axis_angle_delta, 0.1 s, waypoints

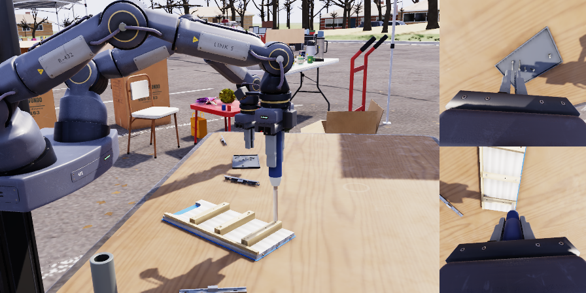R 652 -49 942, 0 -1 -100, 31 95 -1, 30. L 505 519 815, -1 0 -100, -52 -86 0, 8. Base. Camera 738 -965 1231, -22 94 -27, 98 22 -4

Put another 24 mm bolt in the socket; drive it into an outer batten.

right position: -0.1 0.0 -0.4; rotation: -0.99 0.15 -0.07 0.2; gripper: 0.0
left position: 0.0 0.0 0.1; rotation: -0.67 -0.46 -0.58 0.3; gripper: 0.9
base: 0.0 0.0 0.0
